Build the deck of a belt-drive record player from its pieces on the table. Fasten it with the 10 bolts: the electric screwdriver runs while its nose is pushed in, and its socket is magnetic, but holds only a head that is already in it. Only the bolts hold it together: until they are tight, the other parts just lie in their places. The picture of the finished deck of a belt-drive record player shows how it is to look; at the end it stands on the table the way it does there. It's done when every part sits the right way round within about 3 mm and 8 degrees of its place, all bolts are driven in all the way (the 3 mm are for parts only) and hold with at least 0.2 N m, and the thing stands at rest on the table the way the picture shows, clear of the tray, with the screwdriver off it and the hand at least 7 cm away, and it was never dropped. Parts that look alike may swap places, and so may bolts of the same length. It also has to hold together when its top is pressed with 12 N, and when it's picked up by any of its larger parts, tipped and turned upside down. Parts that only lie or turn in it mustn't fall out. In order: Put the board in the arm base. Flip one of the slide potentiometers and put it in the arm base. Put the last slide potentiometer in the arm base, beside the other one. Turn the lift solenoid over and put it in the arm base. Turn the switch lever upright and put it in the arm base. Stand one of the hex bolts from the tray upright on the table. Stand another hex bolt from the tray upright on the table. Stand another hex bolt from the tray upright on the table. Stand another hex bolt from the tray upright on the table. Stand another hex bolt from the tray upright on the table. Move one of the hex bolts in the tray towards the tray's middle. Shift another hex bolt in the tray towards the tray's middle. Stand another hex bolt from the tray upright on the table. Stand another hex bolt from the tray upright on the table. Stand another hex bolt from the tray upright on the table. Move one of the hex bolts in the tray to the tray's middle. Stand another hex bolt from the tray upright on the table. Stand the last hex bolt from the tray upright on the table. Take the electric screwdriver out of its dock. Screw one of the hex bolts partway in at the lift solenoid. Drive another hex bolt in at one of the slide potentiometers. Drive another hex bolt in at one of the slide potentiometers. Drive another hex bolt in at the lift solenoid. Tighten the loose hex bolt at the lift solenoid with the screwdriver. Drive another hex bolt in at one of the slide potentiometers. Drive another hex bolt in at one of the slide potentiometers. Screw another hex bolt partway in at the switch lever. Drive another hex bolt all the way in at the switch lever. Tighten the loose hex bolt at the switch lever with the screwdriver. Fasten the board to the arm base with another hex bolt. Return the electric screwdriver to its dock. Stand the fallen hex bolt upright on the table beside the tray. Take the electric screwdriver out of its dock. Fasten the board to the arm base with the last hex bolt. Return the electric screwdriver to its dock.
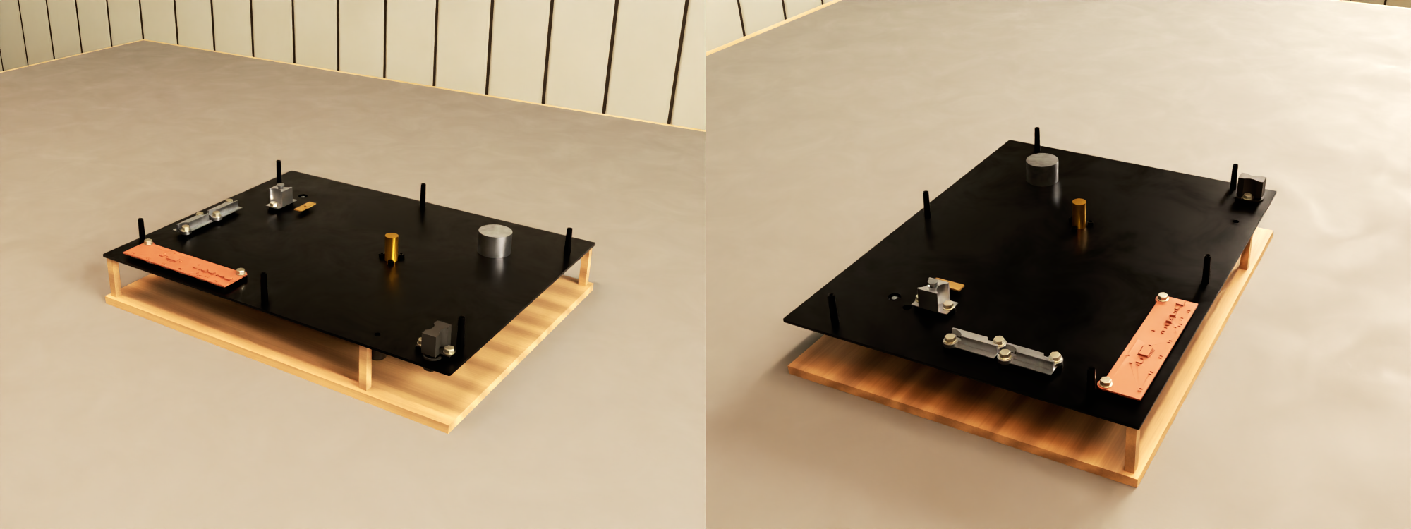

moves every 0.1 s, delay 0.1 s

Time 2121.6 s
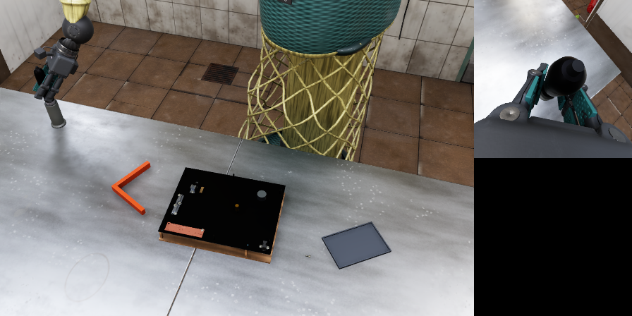C546 R355713528442576472460502591034e408558587

hold
hold
R505499501
R511498504
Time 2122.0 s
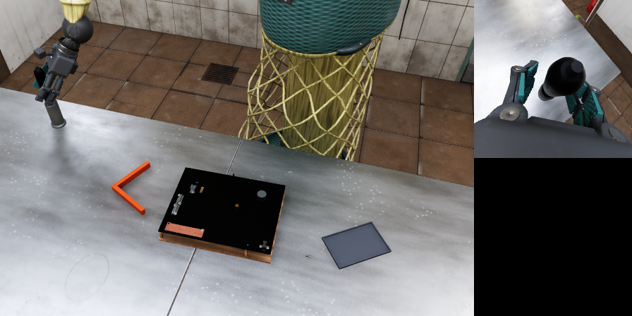C546 R355713528442576472460502591062e408558587

R519494508
R525491511
R530487514
R533484516
